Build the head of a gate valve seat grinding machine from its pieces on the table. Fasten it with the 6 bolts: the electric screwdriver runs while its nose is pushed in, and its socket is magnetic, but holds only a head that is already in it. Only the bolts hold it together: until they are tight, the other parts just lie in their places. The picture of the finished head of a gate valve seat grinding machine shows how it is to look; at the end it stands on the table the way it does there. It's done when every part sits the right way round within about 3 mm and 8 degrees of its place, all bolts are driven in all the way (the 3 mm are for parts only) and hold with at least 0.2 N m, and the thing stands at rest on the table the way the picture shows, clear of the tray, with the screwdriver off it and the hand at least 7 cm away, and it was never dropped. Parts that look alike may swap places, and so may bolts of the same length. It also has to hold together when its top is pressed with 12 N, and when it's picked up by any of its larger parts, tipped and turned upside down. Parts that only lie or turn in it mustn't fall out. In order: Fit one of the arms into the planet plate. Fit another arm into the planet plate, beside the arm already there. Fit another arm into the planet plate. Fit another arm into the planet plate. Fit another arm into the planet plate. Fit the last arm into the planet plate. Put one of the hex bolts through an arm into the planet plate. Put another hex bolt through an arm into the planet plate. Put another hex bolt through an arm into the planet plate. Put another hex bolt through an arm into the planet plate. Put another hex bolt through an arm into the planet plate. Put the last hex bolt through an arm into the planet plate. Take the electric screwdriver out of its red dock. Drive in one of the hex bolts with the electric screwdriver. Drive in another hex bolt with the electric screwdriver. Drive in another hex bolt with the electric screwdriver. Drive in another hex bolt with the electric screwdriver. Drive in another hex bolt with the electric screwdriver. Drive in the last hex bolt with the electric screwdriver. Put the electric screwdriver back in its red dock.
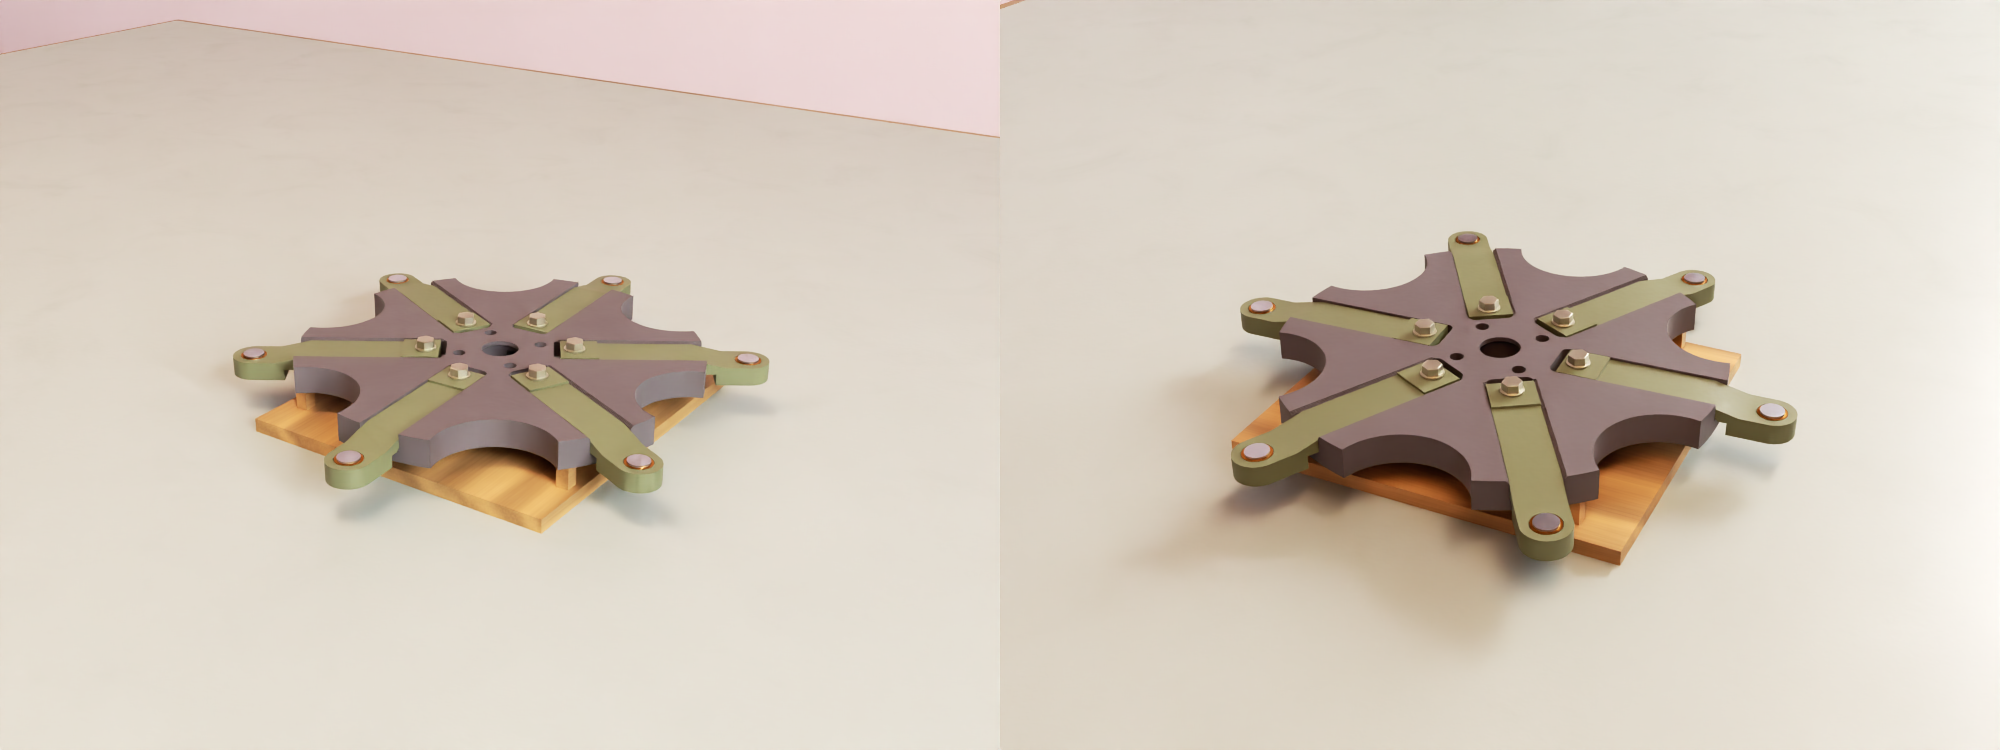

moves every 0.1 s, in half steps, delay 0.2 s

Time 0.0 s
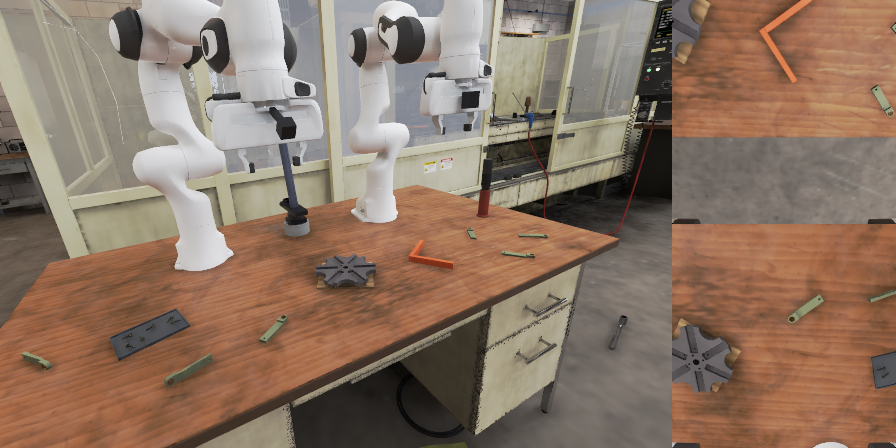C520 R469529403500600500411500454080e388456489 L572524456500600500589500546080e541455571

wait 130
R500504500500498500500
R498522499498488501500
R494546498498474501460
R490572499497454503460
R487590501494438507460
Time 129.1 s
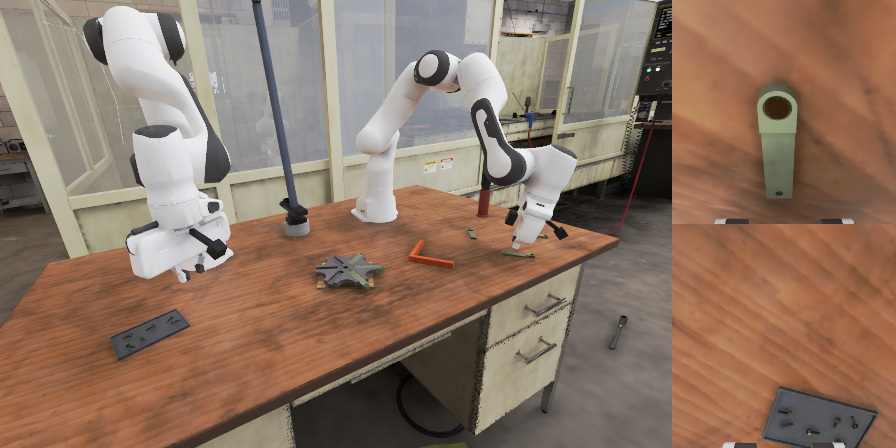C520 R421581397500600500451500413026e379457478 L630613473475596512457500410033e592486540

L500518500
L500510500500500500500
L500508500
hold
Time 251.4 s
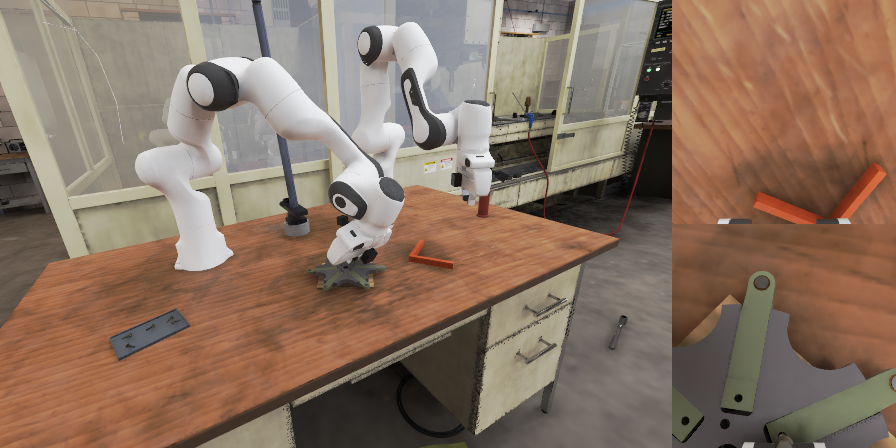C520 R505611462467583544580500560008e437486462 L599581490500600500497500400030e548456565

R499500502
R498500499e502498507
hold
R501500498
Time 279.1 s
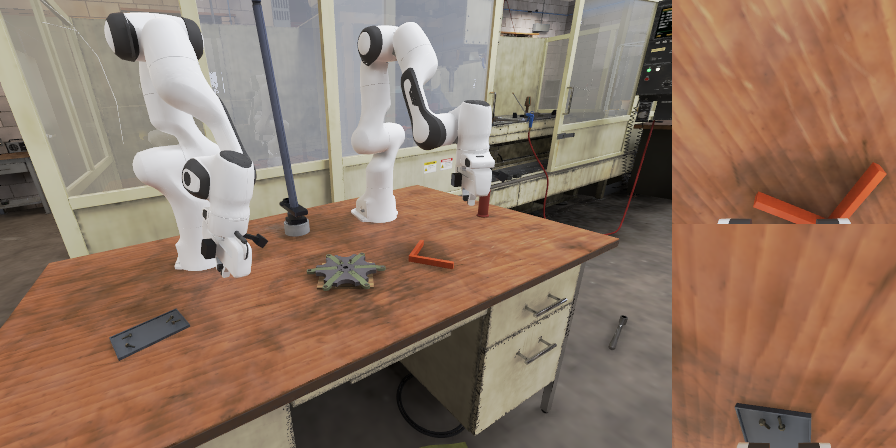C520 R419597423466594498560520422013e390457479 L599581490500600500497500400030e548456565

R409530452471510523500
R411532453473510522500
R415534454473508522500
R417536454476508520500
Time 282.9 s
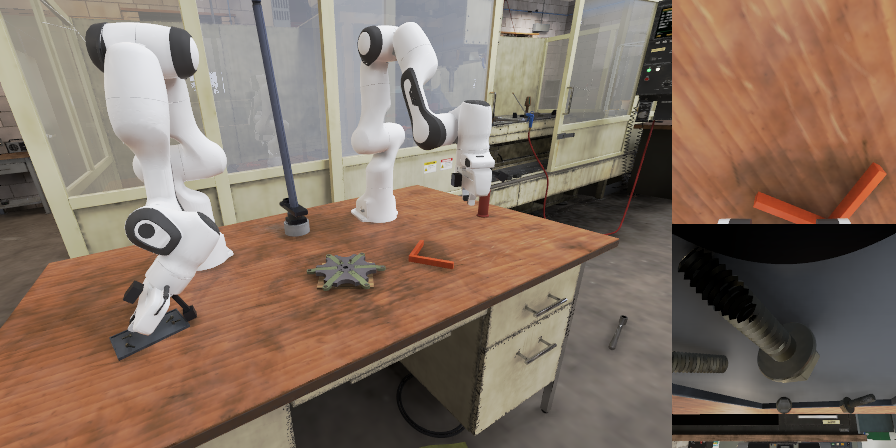C520 R376613400436571470543500410013e396468452 L599581490500600500497500400030e548456565

R486512492
R493510494e509508490
R497510497
R500508500
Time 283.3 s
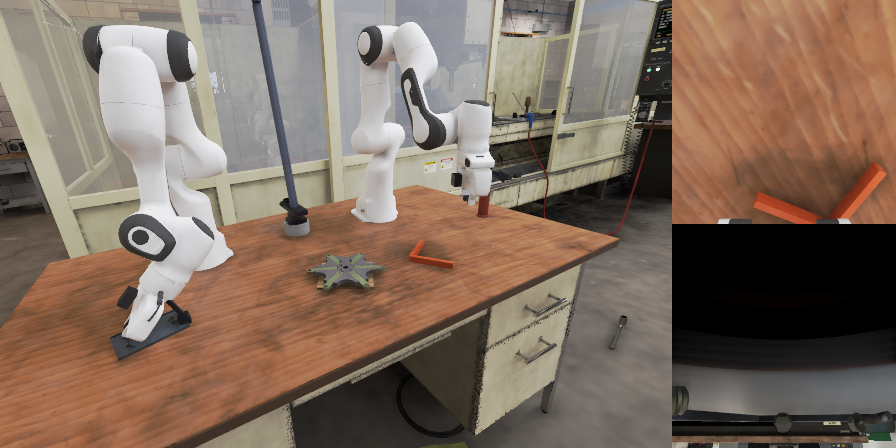C520 R373616399436571470543500410013e396471449 L599581490500600500497500400030e548456565

R500506500
R500504500
R500504500
R499504502
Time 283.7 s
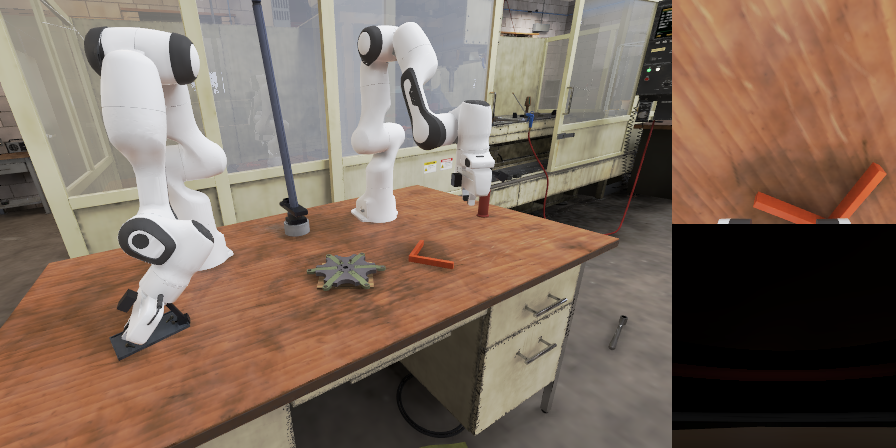C520 R373617399436571470543500410013e397472448 L599581490500600500497500400030e548456565

R499504502
R500504500
R500504500500500500487
R500506500
hold
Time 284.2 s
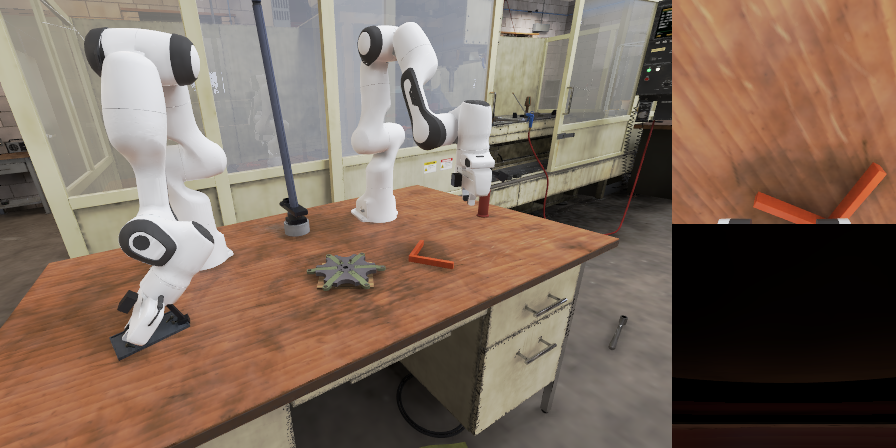C520 R373618399436571470543500410014e397472447 L599581490500600500497500400030e548456565

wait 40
R500504500
R500490500
R502472499501500498500
R525454507504500495500
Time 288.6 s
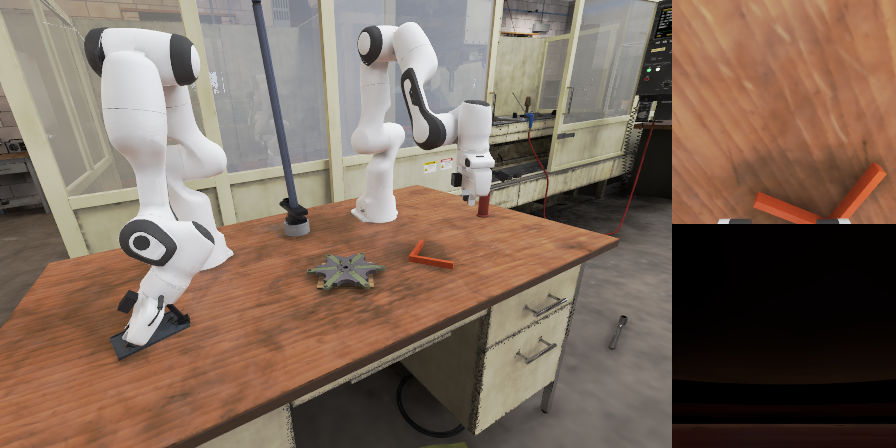C520 R373618399436571470543500410008e397472448 L599581490500600500497500400030e548456565

R556450524509498490500
R580458534514498485500
R589468539517498482500
R593474538518496480500
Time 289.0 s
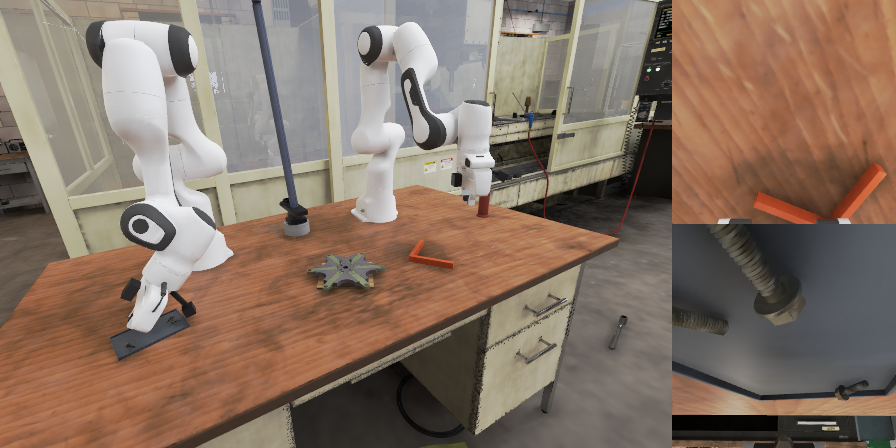C520 R381608402440575472544502410008e393464460 L599581490500600500497500400030e548456565

R595478539518496478500
R598482537521496477500
R598484537521494475500
R597486539522494473500
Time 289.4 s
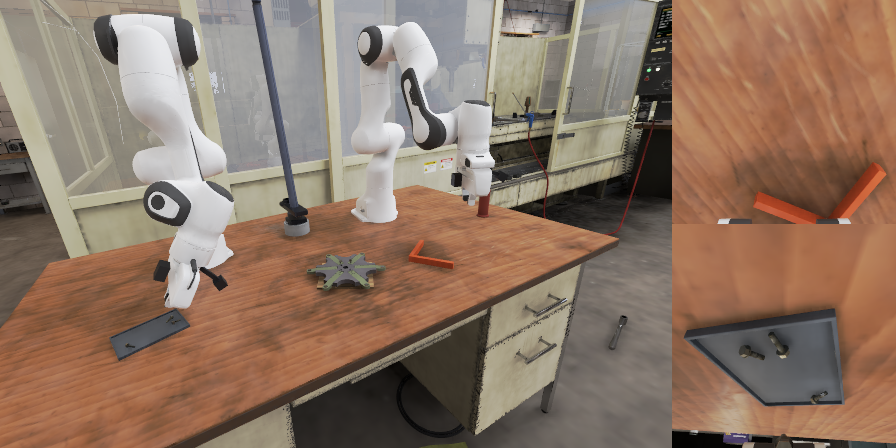C520 R401603410453586482547507412008e392460470 L599581490500600500497500400030e548456565

R597490541520494472500
R598492542520494472500
R598492542523494471500
R598490542523492471500
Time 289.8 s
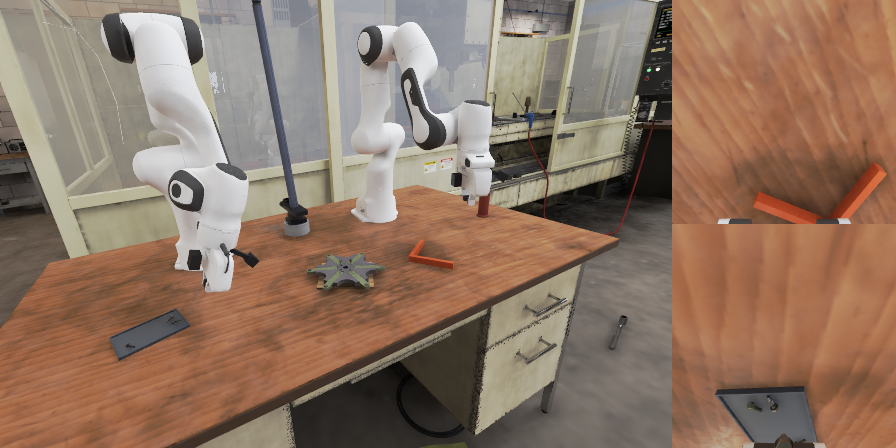C520 R422600419470595494553511416008e393458475 L599581490500600500497500400030e548456565

R598490542521492470500
R600490544521494470500
R600494544521494470500
R600496542519492470500
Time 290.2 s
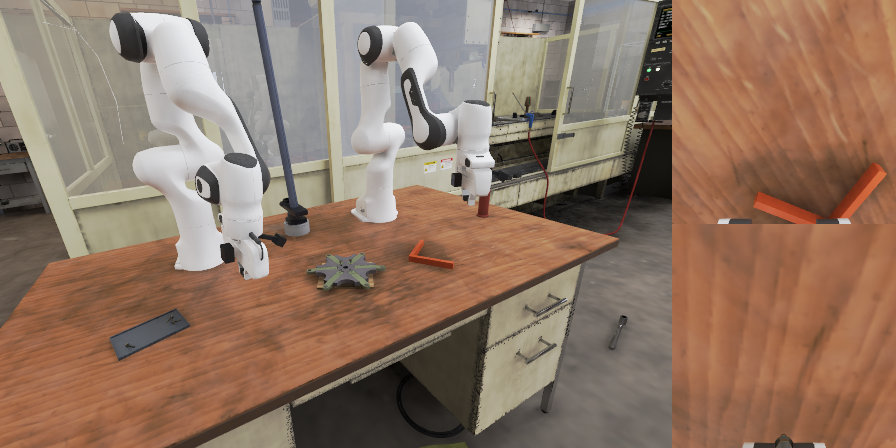C520 R443598428491599508560512421008e397458478 L599581490500600500497500400030e548456565

R600496542519492470500
R600496542518494472500
R600498542516494473500
R598500544516494473500
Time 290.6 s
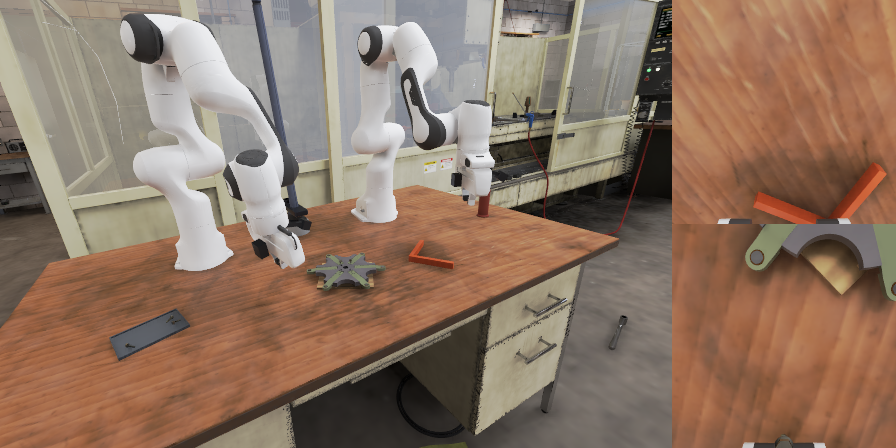C520 R464597437511597522566509426008e403460476 L599581490500600500497500400030e548456565

R598500544516496473500
R600500544515496475500
R600504544512496478500
R596510543509496482500
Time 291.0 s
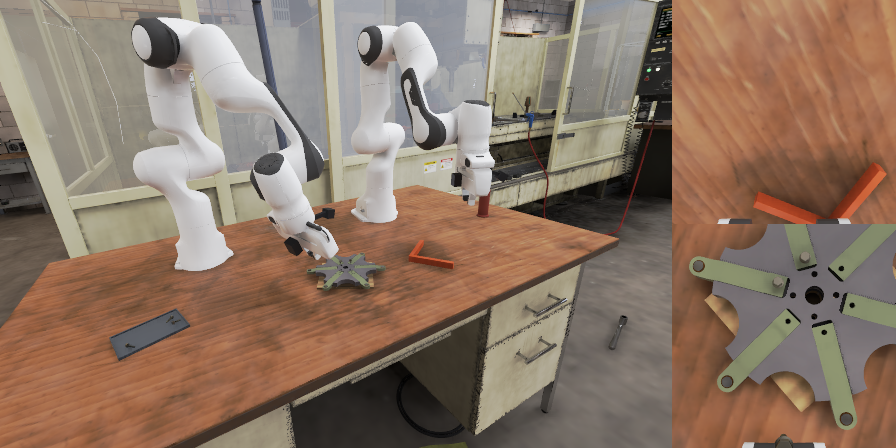C520 R485597446528590533570504429008e411464472 L599581490500600500497500400030e548456565

R589518539506496485500
R565526526505496491500
R536532512
R514528502
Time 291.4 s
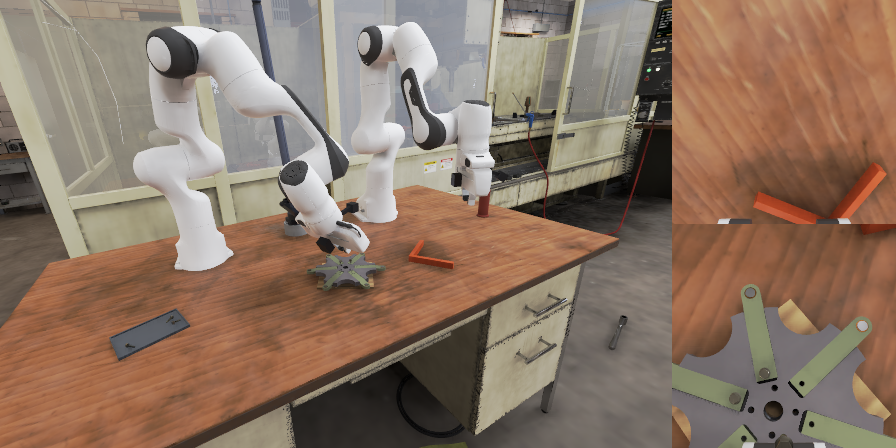C520 R504599455537584540573500432008e420471466 L599581490500600500497500400030e548456565

R504522499
R501512498
hold
hold
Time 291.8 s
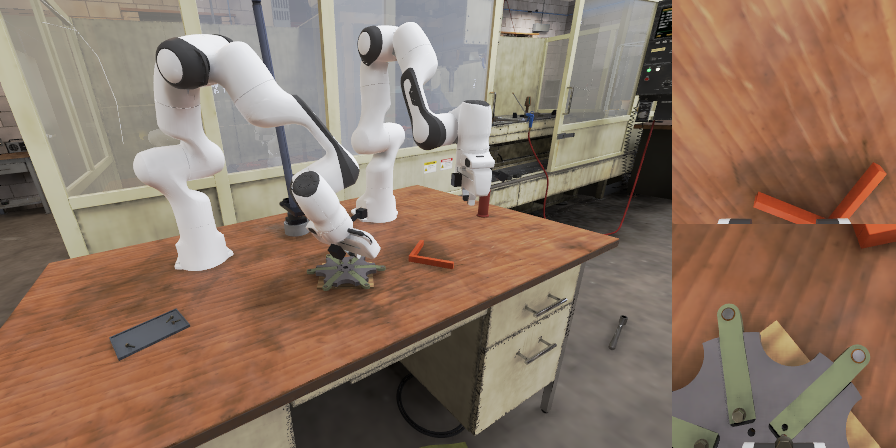C520 R508605456537584541574500432008e423474463 L599581490500600500497500400030e548456565

hold
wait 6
R500508500
R500520500
R500524500
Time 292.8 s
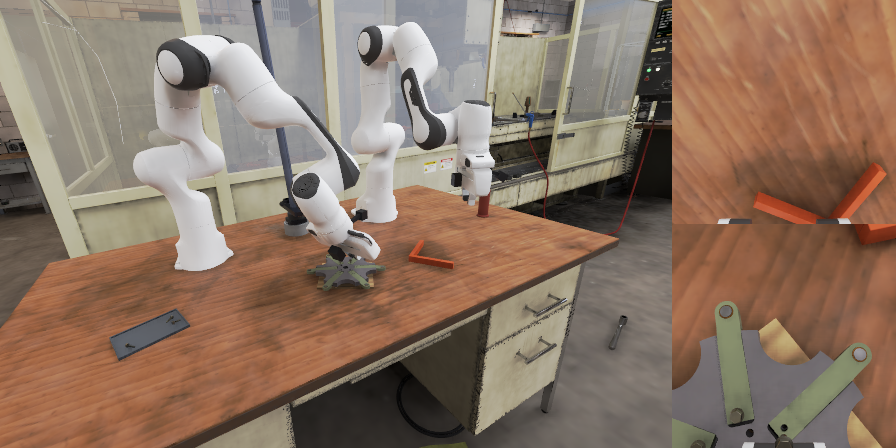C520 R508605456537584540574500432008e423474463 L599581490500600500497500400030e548456565

R501520498
R501516498e511508497
R500512500
R500506500
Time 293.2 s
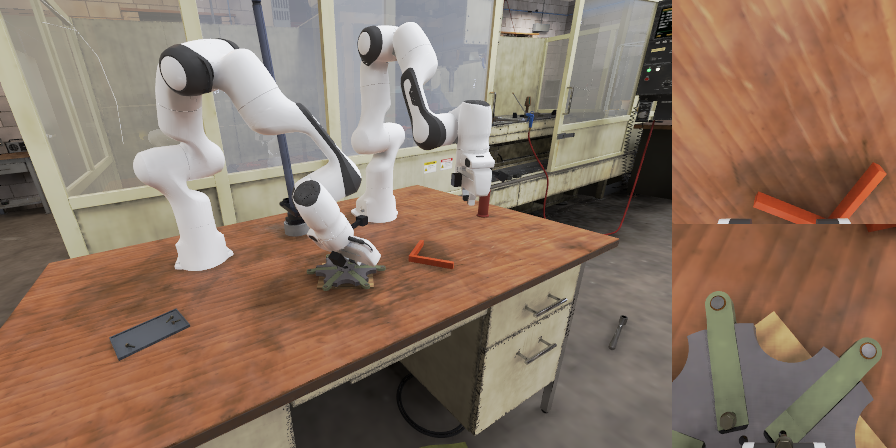C520 R507610455537584541574500432008e426477461 L599581490500600500497500400030e548456565

R499506498
hold
R500504500
hold
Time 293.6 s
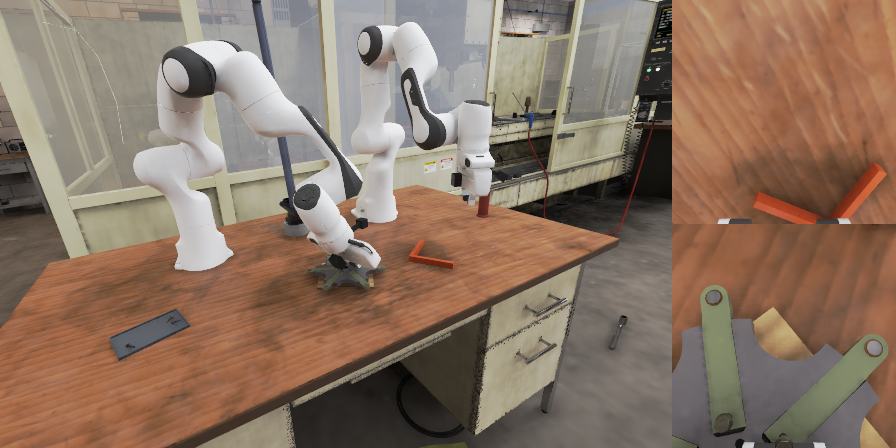C520 R507611455537584541574500432008e426478460 L599581490500600500497500400030e548456565

R500500500
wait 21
R500500500500500500514
R500500500500500500505
hold
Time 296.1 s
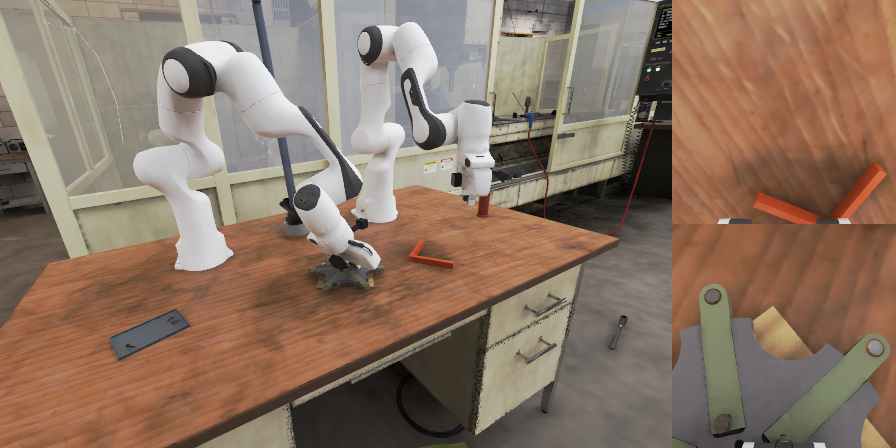C520 R507611455537584540574500432008e426478460 L599581490500600500497500400030e548456565

hold
hold
hold
R500498500
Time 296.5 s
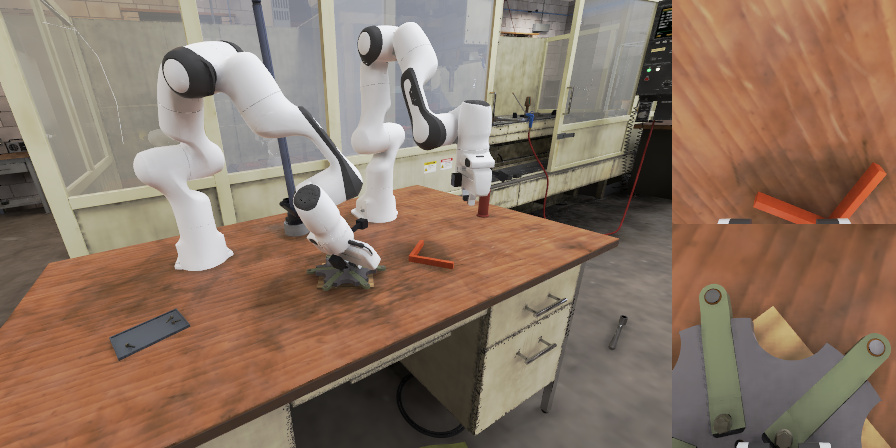C520 R507611455537584540574500432013e426478460 L599581490500600500497500400030e548456565

R498482499
R495460496502504501500
R469450485513518506500
R435456472524532511500
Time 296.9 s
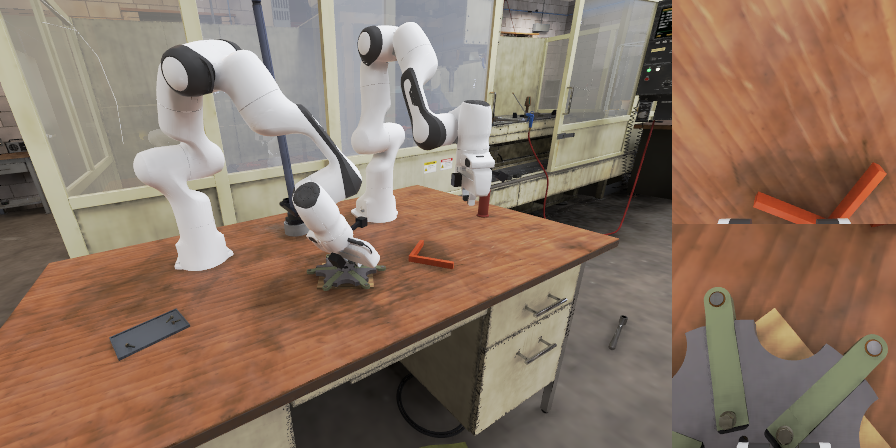C520 R507607455538583540573500431013e424475462 L599581490500600500497500400030e548456565

R414470460531544515500
R407482460536548520500
R403494459538552527500
R403500461539556532500
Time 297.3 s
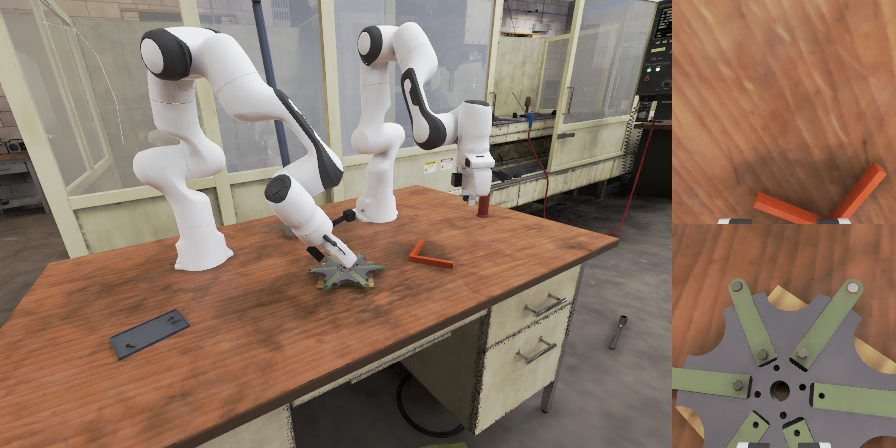C520 R491600448542579545548523415013e413468465 L599581490500600500497500400030e548456565

R402504463538558533500
R404506463538558535500
R407508462537556537500
R411510461537556537500
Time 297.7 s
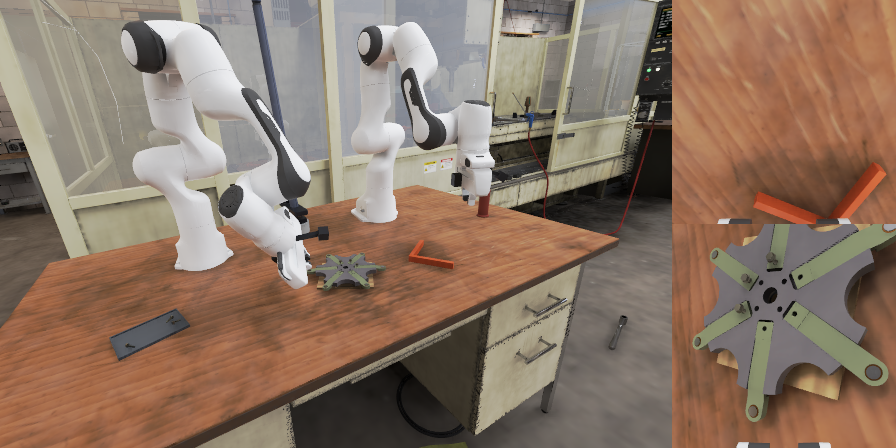C520 R471600440544576548501554416013e405465465 L599581490500600500497500400030e548456565

R413512461537556537500
R413514463537556539500
R414514466537554539500
R416514466537554539500
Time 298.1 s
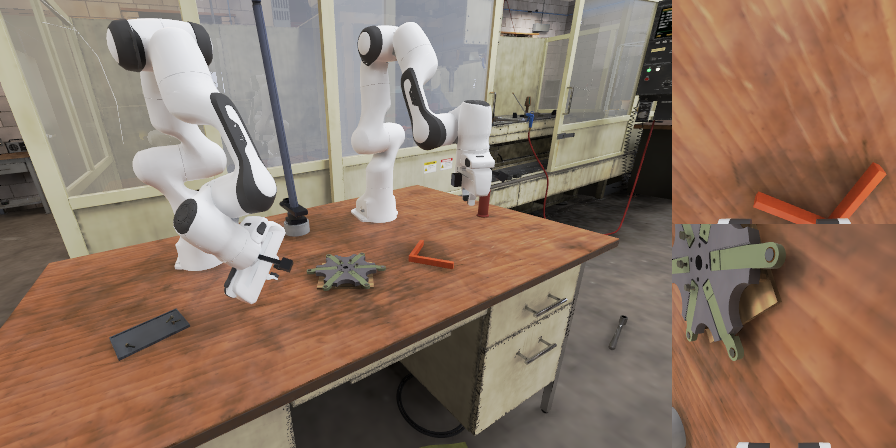C520 R452603431544574550452567443013e400464462 L599581490500600500497500400030e548456565

R414514466537554539500
R412516465537554539500
R411514463536554541500
R409514462536552541500
